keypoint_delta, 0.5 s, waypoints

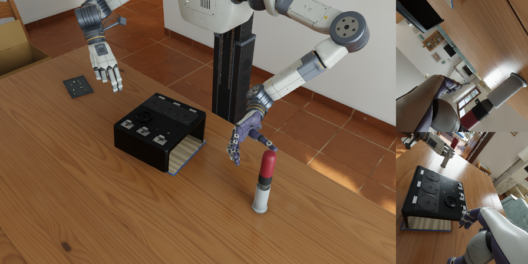R -291 646 985, 2 100 0, 45 -1 -89, 67, tips 15 6 125, 24 88 125, 6 88 125, -10 40 66, -21 39 60. L 165 700 690, 30 9 -95, 95 -15 29, 96, tips 15 12 123, 21 -104 125, 4 -106 125, -12 -107 122, -28 -103 103. Base. Camera 1611, 0 66 75, 100 0 0

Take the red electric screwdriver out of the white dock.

R500500500498500504502500496t500500500i500500500m500500500r500500499l500500500 L537510368t500499500i501499499m500500500r500500500l500499499 B500500500
